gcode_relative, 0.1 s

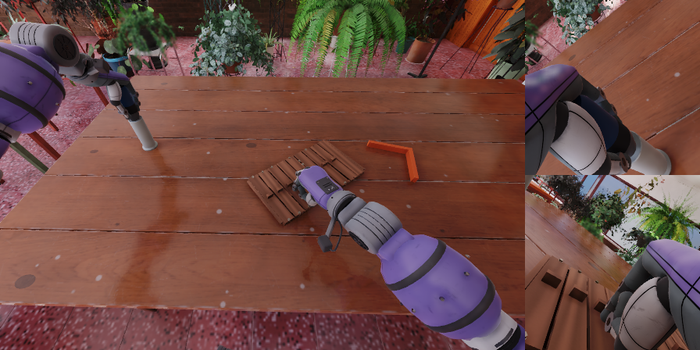R 521 32 27, 39 38 -84, 59 59 55, 0, tips 21 44 81, 18 47 124, 6 44 74, -10 40 66. L 571 541 136, -4 -2 -100, -96 -26 5, 27, tips 15 -25 124, 22 -68 125, 4 -67 124, -12 -65 122. Base. Head 17 50. Camera 179 22 475, 61 19 -77, 29 -96 0

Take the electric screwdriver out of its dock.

T2 G91 G1 X0.0 Y0.0 Z0.0 A0.0 B0.0 C0.0 S12.5
